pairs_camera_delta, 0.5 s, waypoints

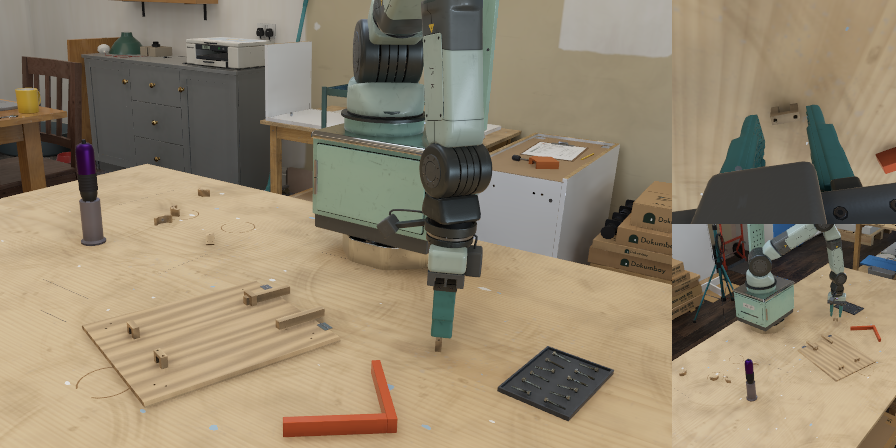R 152 138 968, -2 94 33, -19 32 -93, 37. Camera 485, 2 -95 -33

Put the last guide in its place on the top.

position x=-1 y=+26 z=+8 rotation rx=+0.0 ry=-0.4 rz=-0.1
